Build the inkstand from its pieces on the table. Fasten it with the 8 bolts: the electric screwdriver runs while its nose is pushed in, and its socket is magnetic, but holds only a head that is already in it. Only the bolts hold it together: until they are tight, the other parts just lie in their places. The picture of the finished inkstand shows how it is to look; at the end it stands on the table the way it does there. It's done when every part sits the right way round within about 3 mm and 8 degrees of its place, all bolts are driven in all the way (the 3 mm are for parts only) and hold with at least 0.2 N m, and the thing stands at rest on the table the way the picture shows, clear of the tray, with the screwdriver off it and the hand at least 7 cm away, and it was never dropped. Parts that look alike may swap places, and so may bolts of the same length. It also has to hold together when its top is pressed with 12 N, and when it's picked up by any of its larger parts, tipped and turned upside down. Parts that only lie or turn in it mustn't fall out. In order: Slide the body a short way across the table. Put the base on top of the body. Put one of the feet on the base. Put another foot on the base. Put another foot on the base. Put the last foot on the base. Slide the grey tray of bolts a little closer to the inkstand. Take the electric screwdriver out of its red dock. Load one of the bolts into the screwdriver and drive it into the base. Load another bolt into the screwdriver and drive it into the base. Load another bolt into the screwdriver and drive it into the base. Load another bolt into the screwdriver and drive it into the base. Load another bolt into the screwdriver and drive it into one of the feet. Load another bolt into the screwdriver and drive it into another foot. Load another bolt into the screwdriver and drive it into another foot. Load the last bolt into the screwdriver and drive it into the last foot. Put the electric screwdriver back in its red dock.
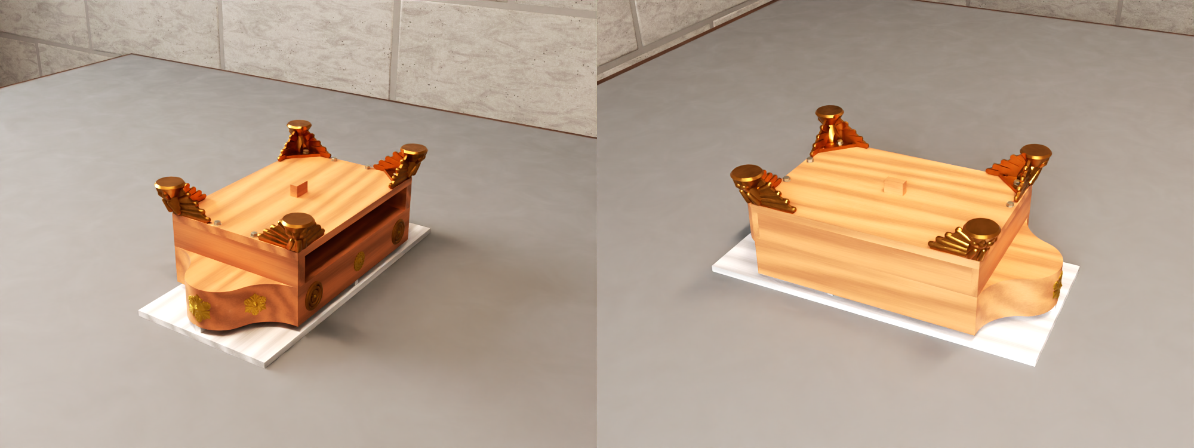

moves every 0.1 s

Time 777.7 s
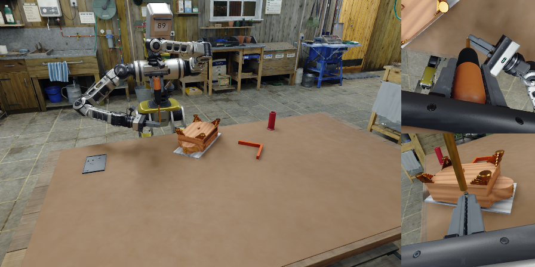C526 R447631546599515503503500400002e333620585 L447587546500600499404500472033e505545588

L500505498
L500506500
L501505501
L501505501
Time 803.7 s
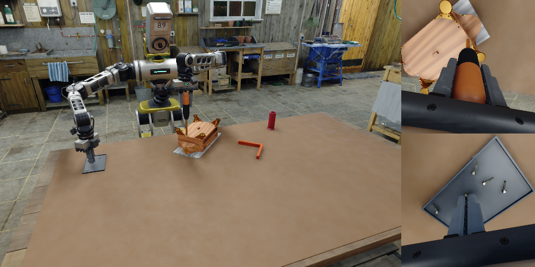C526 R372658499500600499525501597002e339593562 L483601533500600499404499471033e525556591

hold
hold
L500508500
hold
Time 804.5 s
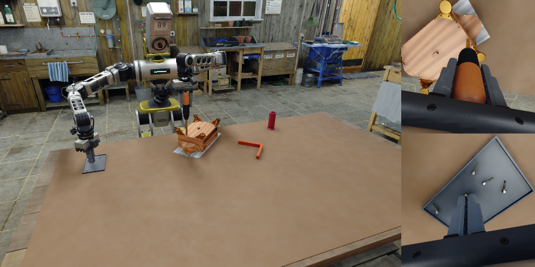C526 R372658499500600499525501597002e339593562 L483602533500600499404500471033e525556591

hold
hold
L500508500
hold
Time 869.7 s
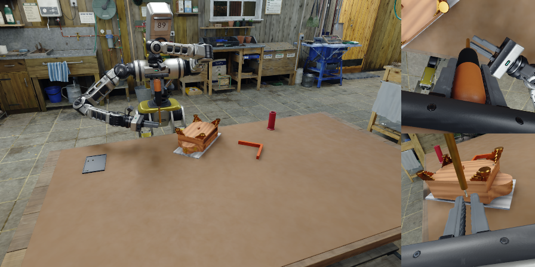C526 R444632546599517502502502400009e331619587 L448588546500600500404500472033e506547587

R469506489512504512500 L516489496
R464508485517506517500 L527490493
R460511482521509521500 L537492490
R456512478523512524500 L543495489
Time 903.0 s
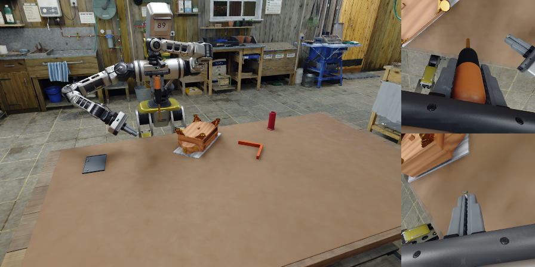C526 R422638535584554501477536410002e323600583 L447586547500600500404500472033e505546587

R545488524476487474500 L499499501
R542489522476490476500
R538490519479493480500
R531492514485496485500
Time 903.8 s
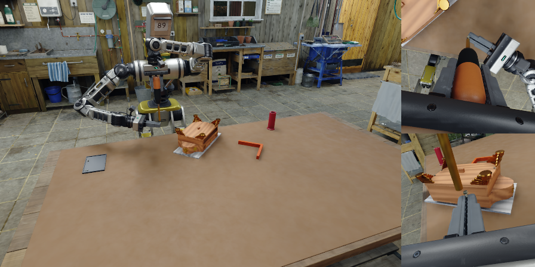C526 R448631546599515502503500400002e333621585 L447586548500600500404500472033e505546587

hold
R500500500
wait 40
L500499499
L501500498
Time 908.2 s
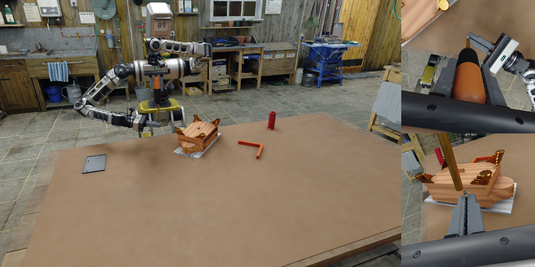C526 R448631546599515502502500400002e333621585 L447586547500600500404500472033e505546587

L501501498
L502501498
L501501498
L501503498
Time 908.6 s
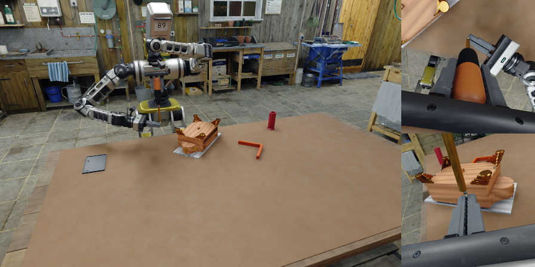C526 R448631546599515502502500400002e333621585 L447587546500600500404500472033e505547587

L500507499
L500507499
L501505499
L501505500
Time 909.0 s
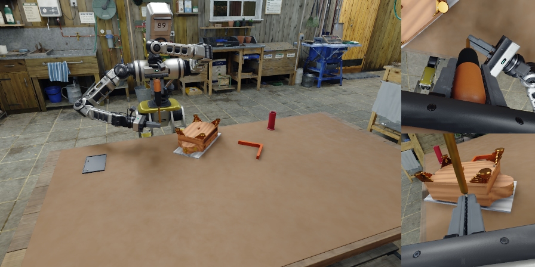C526 R448632546599516502502500400002e333620585 L447589546500600500404500472033e506548587

L501505500
L500505500
hold
hold
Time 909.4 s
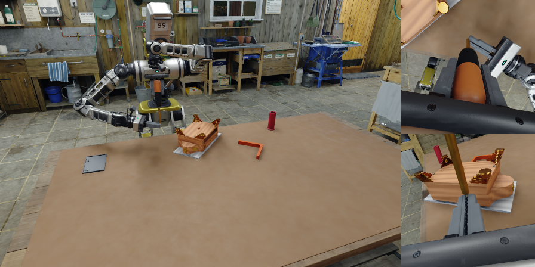C526 R448632546599516502502500400002e333620585 L448590546500600500404500471033e506548587

L500503500
hold
L500502501
L500501501
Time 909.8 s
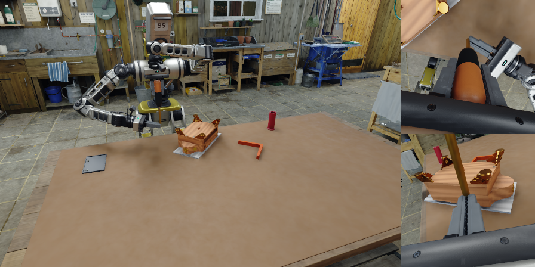C526 R448632546599515502502500400002e333620585 L448590546500600500404500471033e506548587

L499499501
L499498501
L499497501
hold
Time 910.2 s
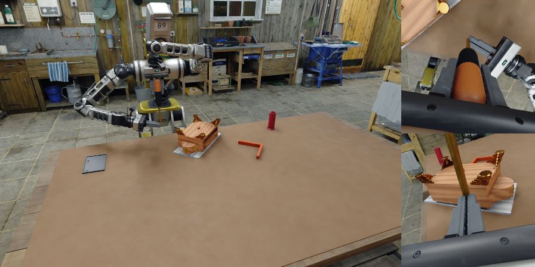C526 R448631546599515502503500400002e333620585 L448589546500600499404500471033e506548587

hold
hold
hold
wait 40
R500500500500500500514
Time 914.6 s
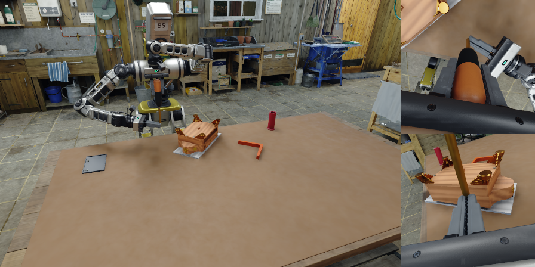C526 R448631546599515502503500400002e333621585 L448589546500600499404500472033e506548587

R500500500500500500505
R500500500500500500503
hold
R500500500500500500503
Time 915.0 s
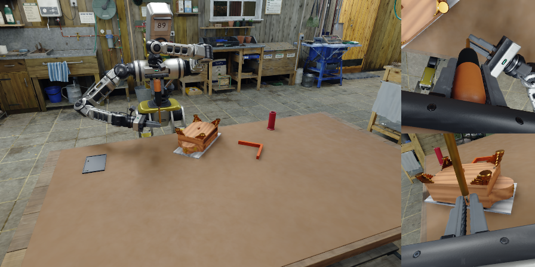C526 R448631546599515502503500400007e333621585 L448589546500600500404500472033e506548587

R499500500
R497500500
R492501500500500501500 L500497500
R485501498501500502500 L501495500
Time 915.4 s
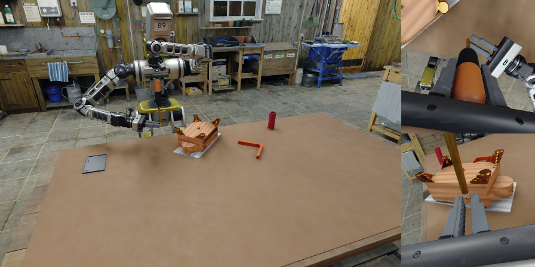C526 R447632546599515502502500400010e332620586 L448589546500600500404500472033e506548587

R476502494505501506500 L503493499
R469505489508503511500 L508491497
R464508484513505516500 L517491494
R461511480516506521500 L526491490
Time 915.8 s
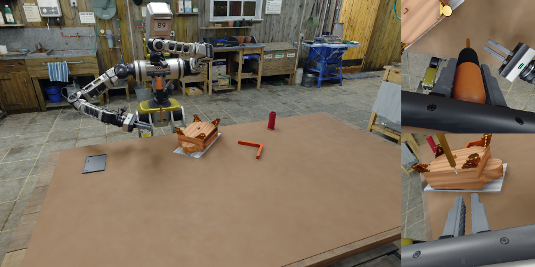C526 R433634542595530501497512401010e325609586 L451586545500600500404500472033e508547588

R457511475518508524500 L535493486
R454511473519511526500 L541495484
R452512473518513526500 L545497483
R450513473517514526500 L547497482
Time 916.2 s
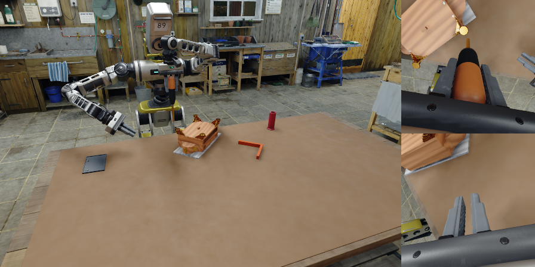C526 R414639531578562501474533409010e322597583 L468584538500600500404500472033e515548590

R449514473515516526500 L547498481
R450513472513518526500 L546500482
R451511472512519526500 L544501484
R451509473510520526500 L540502486
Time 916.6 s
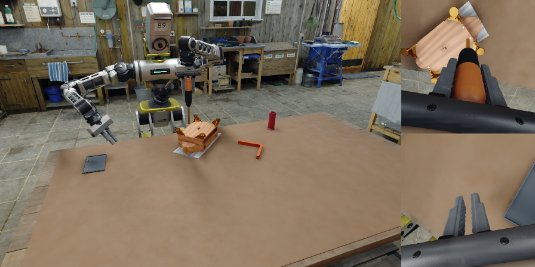C526 R392644519550587500439534428010e324594579 L488584530500600500404500472033e521550591

R451509474508520526500 L532506489
R453509476506520526504 L524510492
R460508478504519523500 L514512495
R467507481502516519500 L507512498
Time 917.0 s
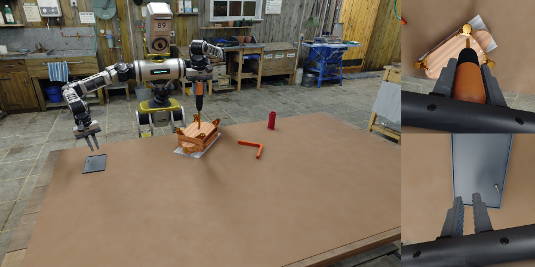C526 R374647510519598499415516451014e329594572 L499588527500600500404500472033e524553592

R476505487501511514500 L502510500
R485504492500507509500 L500506501
R494502496500503505500
R499501499
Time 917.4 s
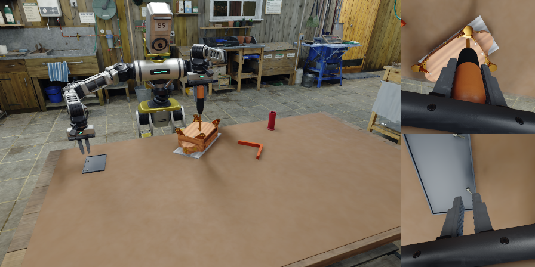C526 R364649505500600500406500465014e332594569 L500592527500600500404500472033e525554592

R500500500500500500503
L499499500
R500500500500500500494
L500499500
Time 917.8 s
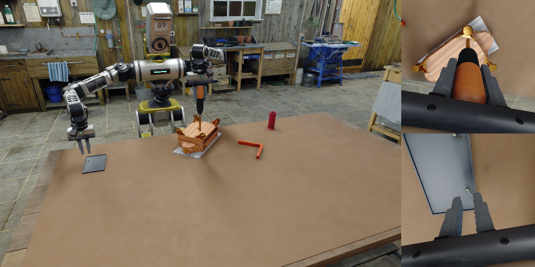C526 R364649504500600500406500465016e332594569 L499592527500600500404500472033e525554592

hold
hold
hold
hold
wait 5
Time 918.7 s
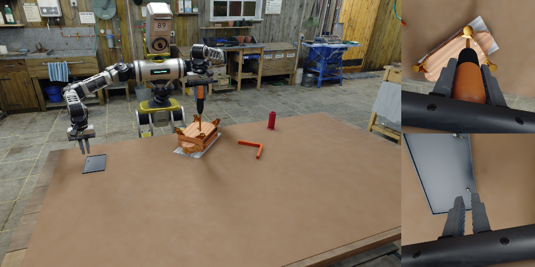C526 R364649504500600500406500465011e332594569 L500592527500600500404500472033e525554592

hold
hold
hold
hold
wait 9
